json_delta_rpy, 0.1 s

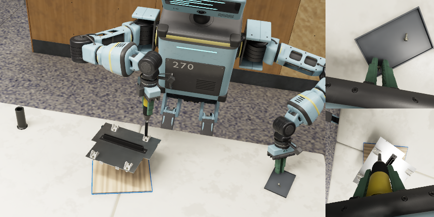R 429 -151 295, 0 0 -100, 83 57 0, 35. L 354 431 17, 22 13 -97, 50 -87 0, 11. Base. Camera 1718 47 1291, -79 -8 -60, -16 98 7

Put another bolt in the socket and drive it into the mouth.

{"right": {"grip": 0.23}, "left": {"grip": 0.08}}
